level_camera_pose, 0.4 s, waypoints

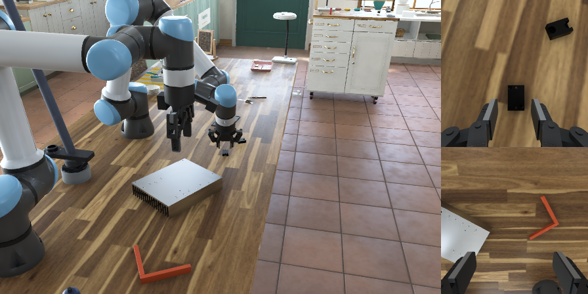R -98 449 918, 0 100 -2, -22 -1 -97, 85. L 18 723 1440, 0 90 44, 100 0 1, 40. Camera 781, 0 46 89, 100 0 0
R476612479500600498478499403085 L505681610500590544600500501040

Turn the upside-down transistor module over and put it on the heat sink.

R476612479500600499478499403085 L505689609500577564600500500040
